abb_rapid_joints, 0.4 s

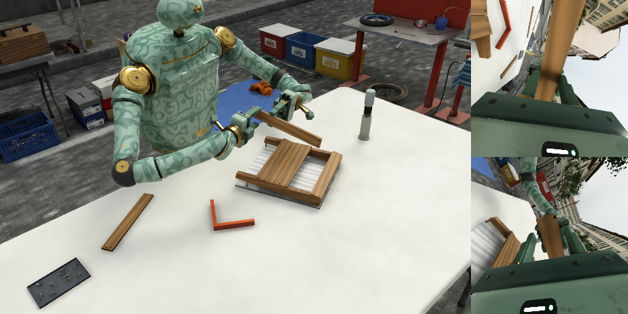R joints 53 46 -53 113 147 -43 39, 449 -26 241, 0 100 0, 18 0 98, 56. L joints 52 36 -47 103 141 -52 45, 493 8 234, 1 -100 0, 17 0 98, 38. Torso joints 250. Base. Camera 1123 -991 893, -52 64 -57, 80 59 -6
T_ROB_R: MoveAbsJ [53.0,45.9,-53.0,113.4,147.2,-43.3,38.7], vmax, fine, tool0;
T_ROB_R: g_MoveTo 55.6;
T_ROB_L: MoveAbsJ [51.9,35.7,-46.7,102.8,141.2,-51.5,44.9], vmax, fine, tool0;
T_ROB_L: g_MoveTo 37.6;
Set_torso [249.6];
Set_base [0.0,0.0,0.0];

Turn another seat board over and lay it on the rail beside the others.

T_ROB_R: MoveAbsJ [46.2,48.9,-43.3,113.1,150.8,-52.2,40.6], vmax, fine, tool0;
T_ROB_L: MoveAbsJ [53.6,36.9,-47.1,102.0,139.9,-54.3,43.8], vmax, fine, tool0;
T_ROB_L: g_MoveTo 29.7;
